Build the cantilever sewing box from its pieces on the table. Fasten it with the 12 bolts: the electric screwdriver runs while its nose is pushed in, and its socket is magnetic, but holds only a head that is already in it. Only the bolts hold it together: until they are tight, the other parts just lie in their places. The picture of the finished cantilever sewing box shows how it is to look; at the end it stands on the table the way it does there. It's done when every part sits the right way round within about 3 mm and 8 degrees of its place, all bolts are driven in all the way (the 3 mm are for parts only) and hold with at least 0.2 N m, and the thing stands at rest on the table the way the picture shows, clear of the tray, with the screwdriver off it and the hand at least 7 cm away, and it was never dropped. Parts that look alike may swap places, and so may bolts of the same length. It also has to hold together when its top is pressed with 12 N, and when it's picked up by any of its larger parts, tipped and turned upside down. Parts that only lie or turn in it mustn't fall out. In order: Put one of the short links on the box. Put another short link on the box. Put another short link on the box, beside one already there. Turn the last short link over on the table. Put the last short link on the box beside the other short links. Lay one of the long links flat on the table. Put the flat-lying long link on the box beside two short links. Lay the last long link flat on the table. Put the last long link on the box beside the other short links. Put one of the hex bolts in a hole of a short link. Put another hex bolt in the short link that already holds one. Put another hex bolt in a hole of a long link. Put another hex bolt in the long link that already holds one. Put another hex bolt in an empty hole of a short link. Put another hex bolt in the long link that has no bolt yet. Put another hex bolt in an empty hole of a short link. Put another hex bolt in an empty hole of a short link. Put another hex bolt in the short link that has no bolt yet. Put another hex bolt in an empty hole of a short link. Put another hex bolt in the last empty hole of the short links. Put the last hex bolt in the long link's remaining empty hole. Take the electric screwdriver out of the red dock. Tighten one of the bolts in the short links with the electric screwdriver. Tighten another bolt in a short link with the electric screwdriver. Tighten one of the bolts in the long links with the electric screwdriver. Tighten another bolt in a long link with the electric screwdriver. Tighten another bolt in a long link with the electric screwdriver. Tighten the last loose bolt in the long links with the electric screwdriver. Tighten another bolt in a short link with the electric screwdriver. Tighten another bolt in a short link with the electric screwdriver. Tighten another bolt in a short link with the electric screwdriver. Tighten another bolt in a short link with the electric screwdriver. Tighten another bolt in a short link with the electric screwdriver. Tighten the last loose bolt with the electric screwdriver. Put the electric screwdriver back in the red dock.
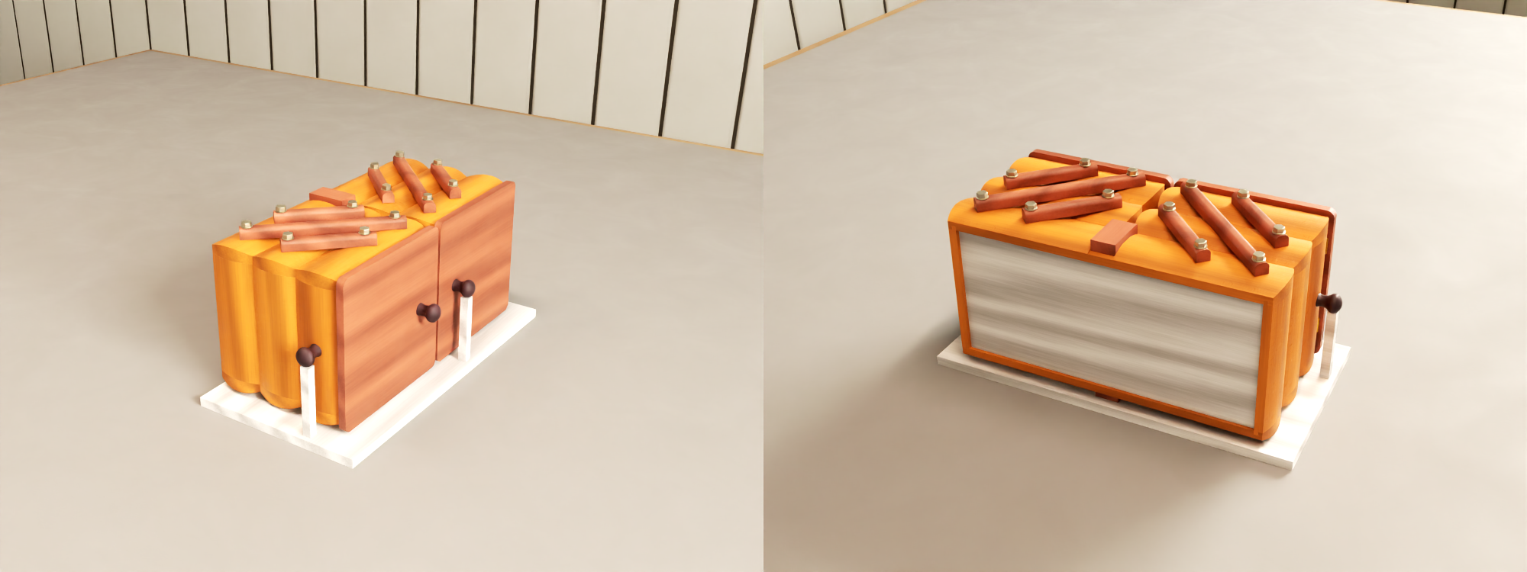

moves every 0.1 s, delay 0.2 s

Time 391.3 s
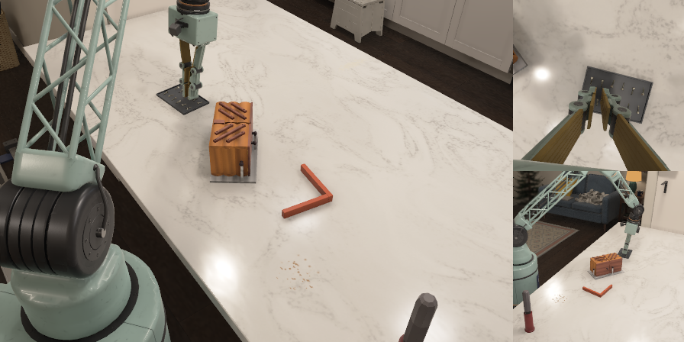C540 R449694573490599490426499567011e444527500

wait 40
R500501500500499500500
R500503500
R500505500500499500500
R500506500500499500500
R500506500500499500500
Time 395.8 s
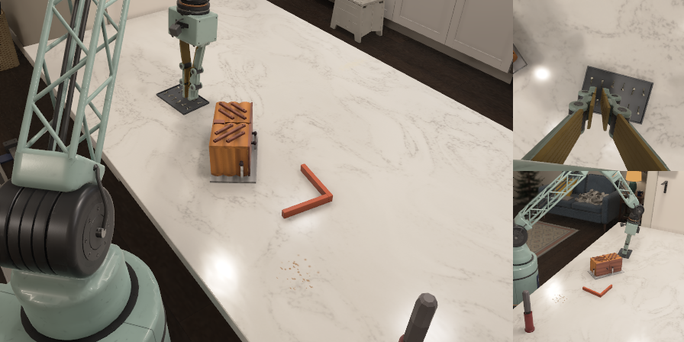C540 R449694573490599490425499567011e444528501

R500506500500499500500
R500505500
R500504500
R500504500
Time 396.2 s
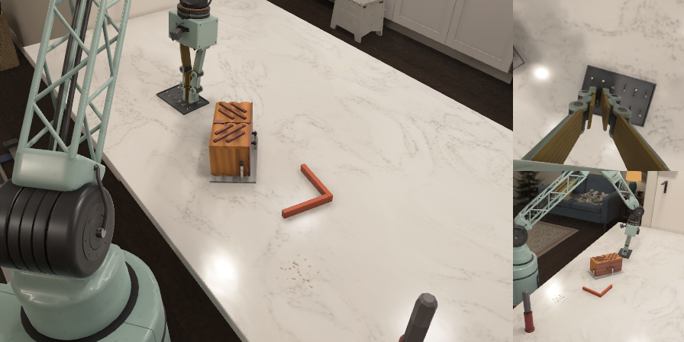C540 R449697573490599489424499565011e444530502

R500503500
R500502500
hold
hold
hold
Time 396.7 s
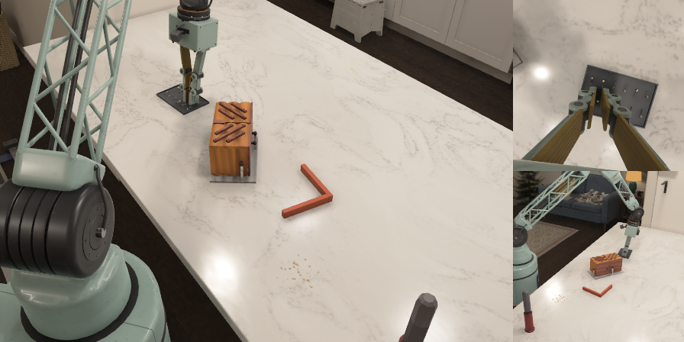C540 R449698573490599490424499565011e444530503

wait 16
R500502500500500500494
R500502500500500500494
R500502500500500500494
hold
hold
hold
hold
hold
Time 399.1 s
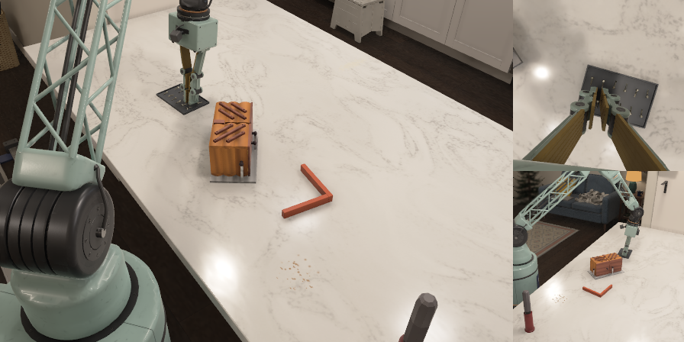C540 R449698573490599490424499565007e444530503

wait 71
R500501500
R500500500
R500498500
R501492499499499500500
R503486499497498500500
R507479497494495500500
R510475494491492500500
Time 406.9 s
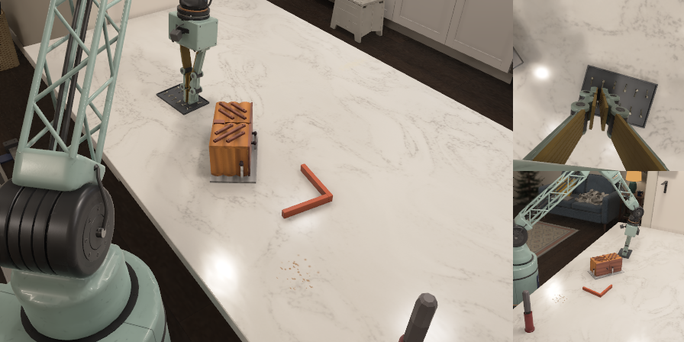C540 R449697573490599489424500565006e444530502

R513470490487489499500
R516468487483487498500
R520469484480484498500
R522471480478482498500
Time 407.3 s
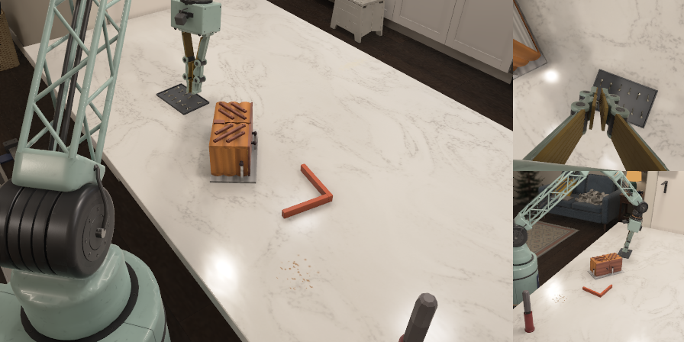C540 R454685570493596475416508554006e444530503

R522474476477482498500
R521476473477482497500
R520479470476481497500
R519482468476481497500
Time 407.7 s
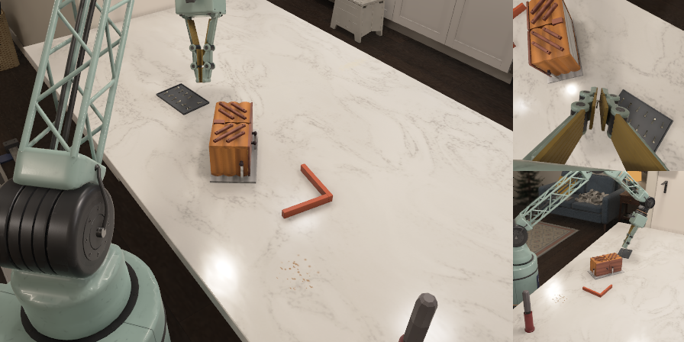C540 R462673562505586449406521527006e443537508

R519484467476481496500
R519486464476481496500
R517489463476481496500
R517490461476481496500
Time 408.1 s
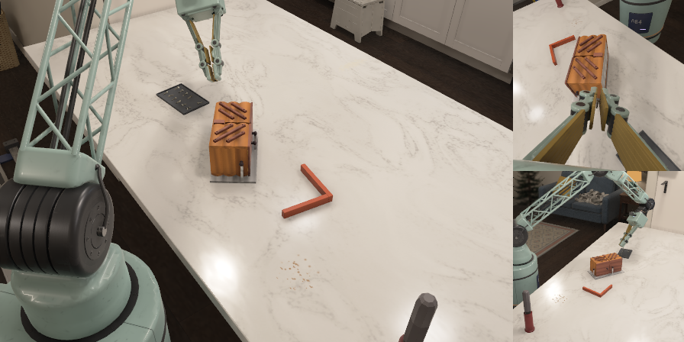C540 R470665548524567430404527494006e439541512

R515493459476481497500
R515496457477481497500
R515499456477482497500
R513502456478482497500
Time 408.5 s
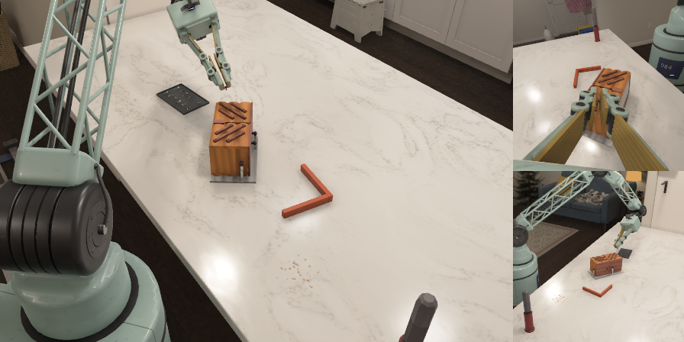C540 R478662531546542422411523460006e433543514

R512507457480484497500
R509508459483486498500
R508511466486488499500
R506511472490491500500
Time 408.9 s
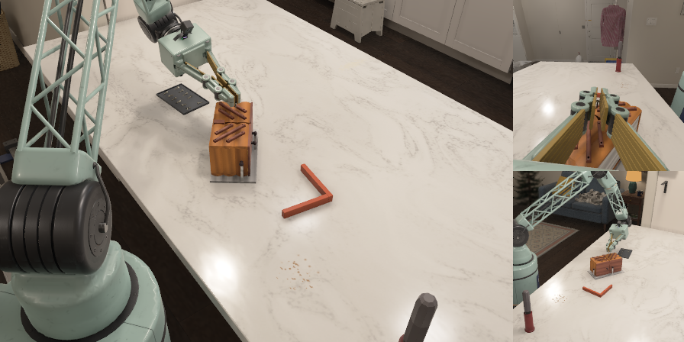C540 R483664512566518427425511435006e426547517

R503511482493495500500
R501509488496498500500
R500507494
R500504497
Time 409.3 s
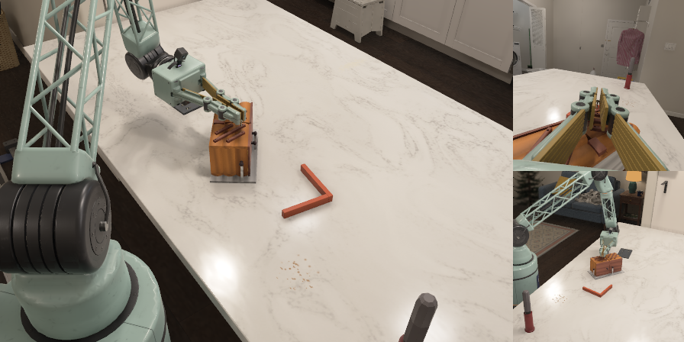C540 R485669502575507434434502425006e423551520

hold
R500501500
hold
hold
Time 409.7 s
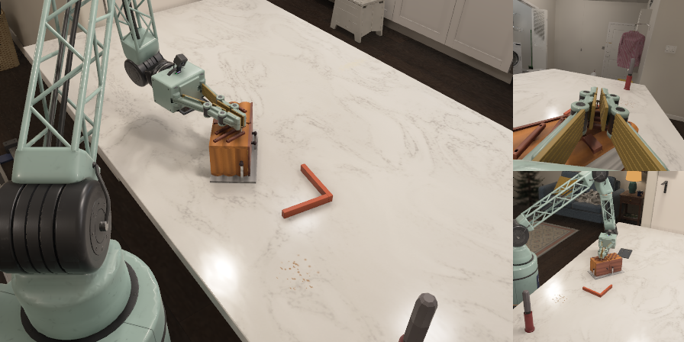C540 R485670501575507434434501425006e423552520

hold
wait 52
R500501501
R501504501
R501504501
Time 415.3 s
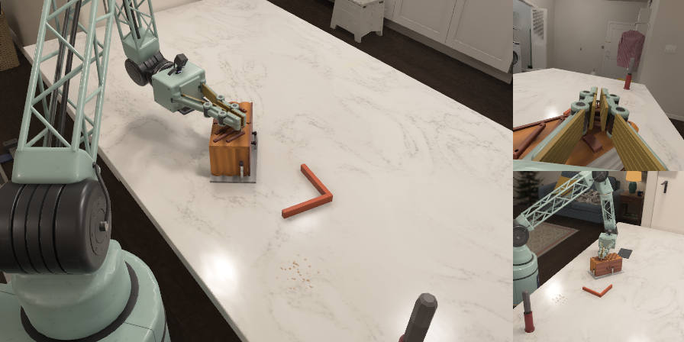C540 R485670501575507434434501425006e423552520

hold
hold
hold
hold
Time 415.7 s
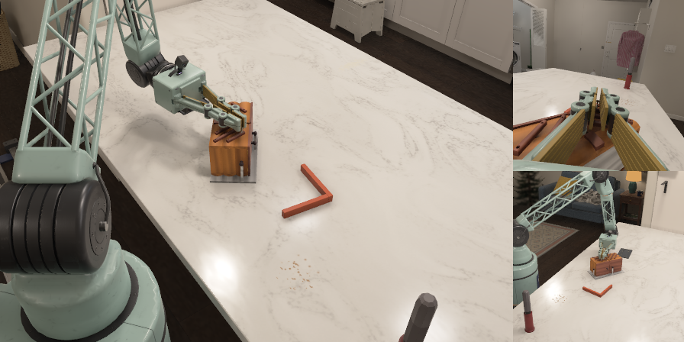C540 R486671501575507434434501425006e424553521

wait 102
R500500501
R499500501
R499500501
hold
hold
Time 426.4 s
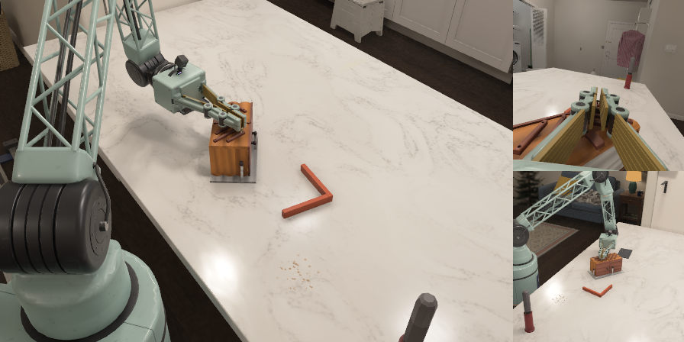C540 R485671502575507434434501425006e423553521

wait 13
R500501500
R500502500
R500503500
hold
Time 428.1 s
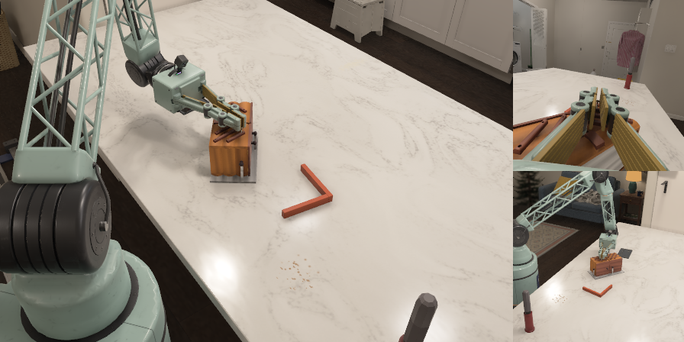C540 R485671502575507434434501425006e423554521

hold
R500502500
hold
hold
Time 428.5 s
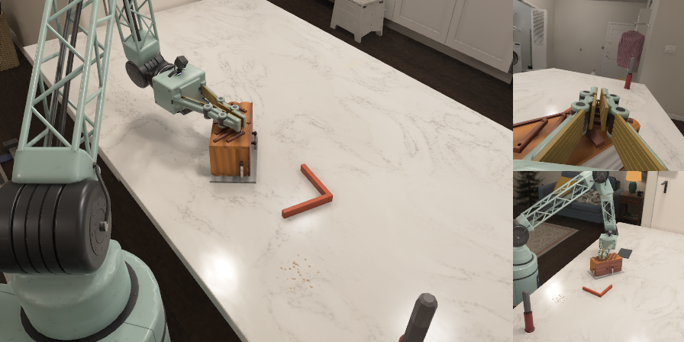C540 R485672502575506434434501425006e423554522

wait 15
R500501500
hold
R500500500
hold
hold
hold
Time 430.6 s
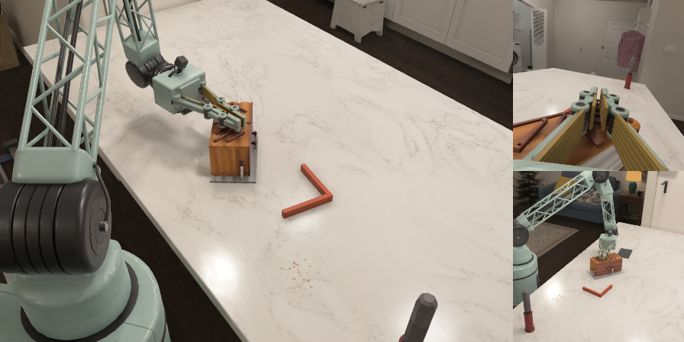C540 R485672502575507434434501425006e423554521

hold
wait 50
R500499500
hold
R500499500
